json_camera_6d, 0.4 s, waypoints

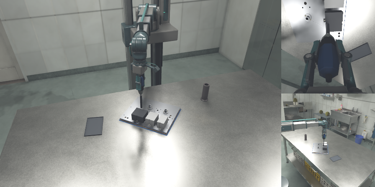R -1 -42 1134, 2 83 56, -45 51 -73, 30. Base. Camera 831, -4 -82 -57
{"arm": {"position": [-0.001, -0.042, 1.134], "rotation": [0.892, 0.236, -0.385, -0.451, 0.506, -0.735], "gripper": 0.030}, "base": [0.000, 0.000, 0.000]}

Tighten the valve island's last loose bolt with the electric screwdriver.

{"arm": {"position": [-0.030, 0.001, 1.089], "rotation": [0.892, 0.234, -0.386, -0.450, 0.529, -0.719], "gripper": 0.020}, "base": [0.000, 0.000, 0.000]}
